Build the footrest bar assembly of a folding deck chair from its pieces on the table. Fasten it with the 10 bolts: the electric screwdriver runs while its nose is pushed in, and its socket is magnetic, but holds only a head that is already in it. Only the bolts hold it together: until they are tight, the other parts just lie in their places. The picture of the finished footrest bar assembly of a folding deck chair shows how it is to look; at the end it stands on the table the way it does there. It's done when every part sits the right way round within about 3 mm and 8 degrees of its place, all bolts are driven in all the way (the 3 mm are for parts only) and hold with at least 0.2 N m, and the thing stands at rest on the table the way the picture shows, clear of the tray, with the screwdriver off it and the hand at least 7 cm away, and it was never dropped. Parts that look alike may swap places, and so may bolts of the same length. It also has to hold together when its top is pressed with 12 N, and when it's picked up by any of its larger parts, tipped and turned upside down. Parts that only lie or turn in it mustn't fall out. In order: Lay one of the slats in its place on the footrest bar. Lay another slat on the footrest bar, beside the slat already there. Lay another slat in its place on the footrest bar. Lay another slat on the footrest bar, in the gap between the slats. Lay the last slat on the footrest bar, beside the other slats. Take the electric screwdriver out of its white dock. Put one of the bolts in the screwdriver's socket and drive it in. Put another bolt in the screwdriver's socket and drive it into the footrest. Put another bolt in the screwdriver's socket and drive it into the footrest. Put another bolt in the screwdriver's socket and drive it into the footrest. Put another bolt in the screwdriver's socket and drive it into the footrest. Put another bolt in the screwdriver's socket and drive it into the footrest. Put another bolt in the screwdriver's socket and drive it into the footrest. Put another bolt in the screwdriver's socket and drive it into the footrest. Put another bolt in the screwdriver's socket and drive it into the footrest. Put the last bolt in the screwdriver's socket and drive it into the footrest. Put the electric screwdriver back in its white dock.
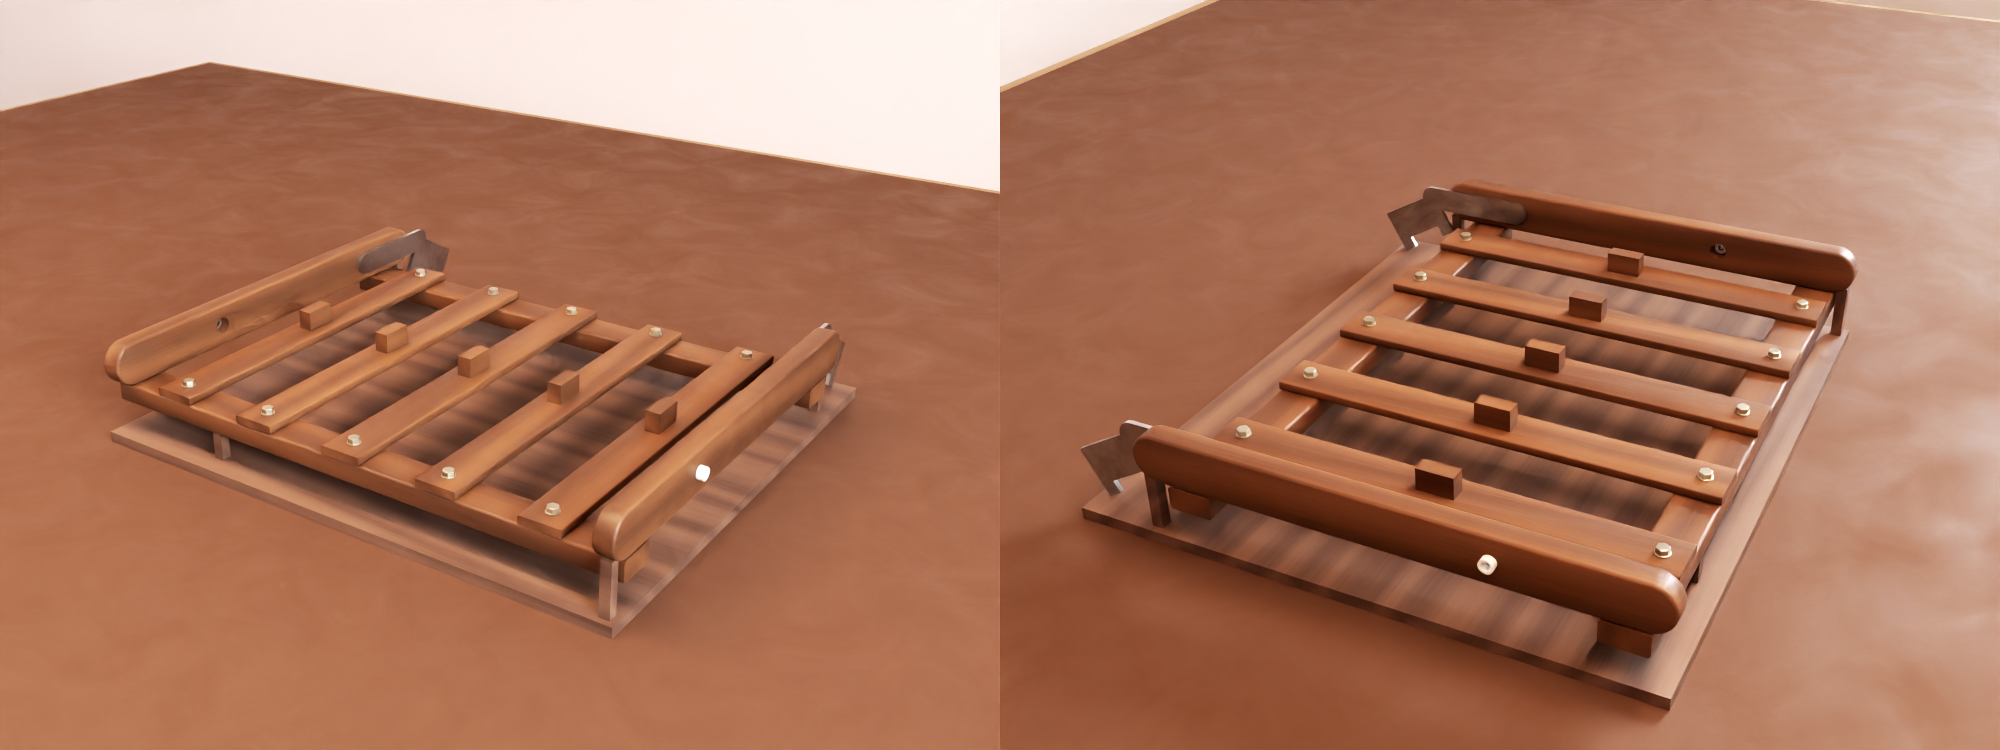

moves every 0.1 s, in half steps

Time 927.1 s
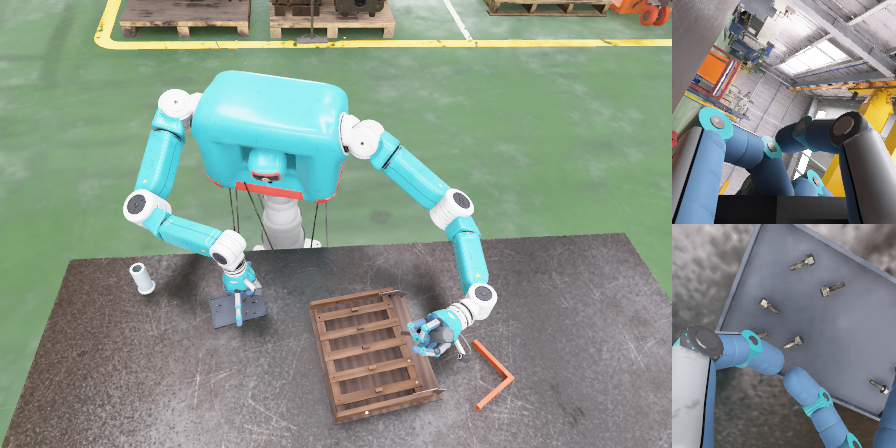C549 R448772415508600500400508500006t500490611i596500609m500510611r404500608e382727452 L553728356418501442557481420000t500503615i506500578m500489577r492500577e592725459

Lm502488440r486498440
Li514500441m502488440r487498439
Lm502488440r486498440
Li515500439m502488440r487498439
Lm502488440r486498440
Li515500440m502488440r487498439
Li514500441m502488440r486498440
Lm502488440r487498439
Li515500439m502488440r486498440
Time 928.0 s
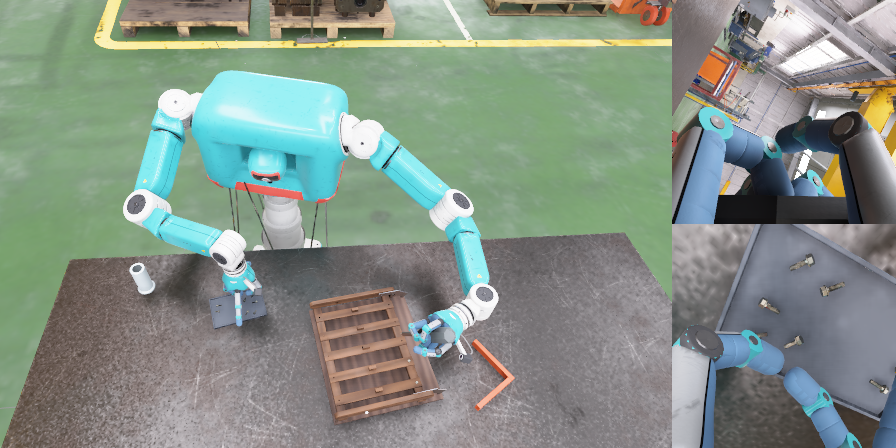C549 R448772415508600500400508500006t500490611i596500609m500510611r404500608e382727452 L554728355418500442557480420000t500503615i506500578m500489577r492500577e591725459

Lm502488440r487498439
Li515500440m502488440r486498440
Li514500441m502488440r487498439
Lm502488440r486498440
Li515500439m502488440r487498439
Lm502488440r486498440
Li515500440m502488440r487498439
Li514500441m502488440r486498440
Lm502488440r487498439
Li515500439m502488440r486498440
Lm502488440r487498439
Li515500440m502488440r486498440
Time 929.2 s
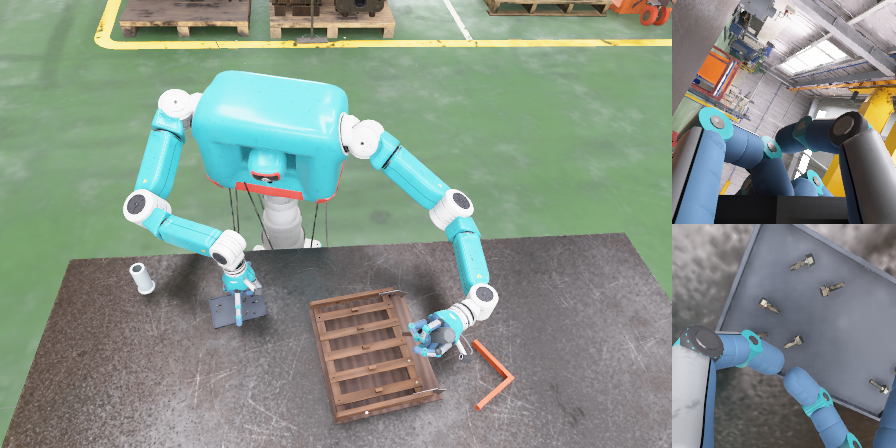C549 R448772415508600500400508500006t500490611i596500609m500510611r404500608e382727452 L554728355418500442557480420000t500503615i506500578m500489577r492500577e591725459

Li514500441m502488440r487498439
Lm502488440r486498440
Li515500439m502488440r487498439
Lm502488440r486498440
Li515500440m502488440r487498439
Li514500441m502488440r486498440
